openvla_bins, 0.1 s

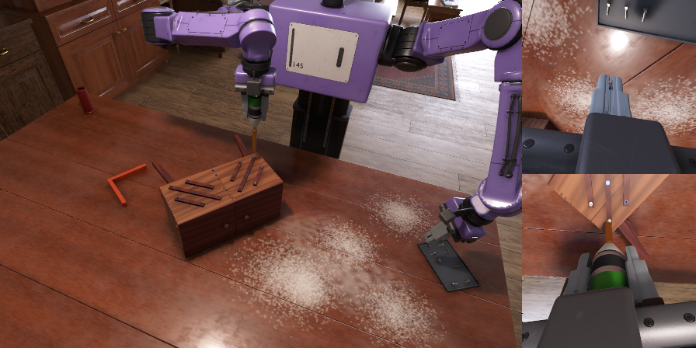R -16 -158 856, -3 73 69, -99 -10 7, 37. L 440 163 838, -31 57 76, 8 81 -57, 2. Base. Camera 785, 3 -72 -69

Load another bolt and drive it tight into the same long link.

132 128 124 128 128 128 73 114 119 128 130 123 141 0 128 128 128
